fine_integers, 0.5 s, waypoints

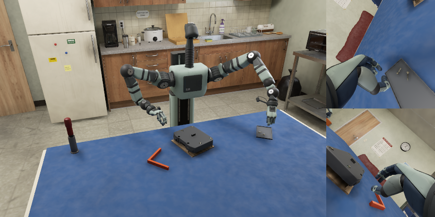R 407 -299 870, 65 24 -72, 67 25 69, 18, tips 13 24 105, 20 55 105, 5 54 106, -8 34 56. L 570 336 840, -1 -1 -100, -87 49 1, 9, tips 14 -24 91, 15 -54 92, 5 -37 63, -9 -34 55. Base. Camera 1667 -617 1615, -87 22 -44, 26 97 -3
40740,-29858,87046,14701,21127,8549,1827,1269,2371,10455,2022,5477,10516,539,5439,10572,-842,3374,5561,57015,33642,83976,15750,-27029,0,912,1424,-2387,9086,1487,-5426,9208,548,-3691,6263,-879,-3356,5545,0,0,0

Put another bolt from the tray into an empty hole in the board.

40742,-29866,87049,14698,21123,8559,1822,1278,2346,10463,2051,5491,10537,537,5509,10552,-874,3374,5590,57394,31506,79579,17163,-26249,-43,928,1438,-2426,9137,1487,-5429,9207,551,-3693,6210,-881,-3365,5497,-1,0,0
